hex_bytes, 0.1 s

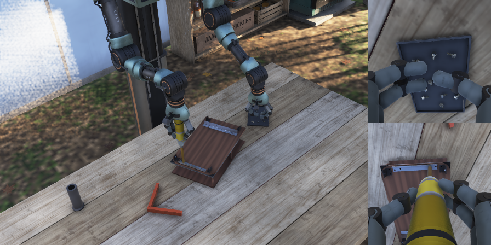R -97 1028 1199, 0 100 1, -87 0 50, 23, tips 0 -22 145, 12 18 146, -12 19 146. L 249 1224 1521, 9 99 6, -95 6 32, 6, tips 0 12 130, 12 -11 131, -12 -11 131. Base. Camera 2012, -5 63 78, 100 8 0

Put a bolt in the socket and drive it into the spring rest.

8007FE81B800800800EDD800800800800800800800800800800800800800800800F3D800800800800800800800800800800800800
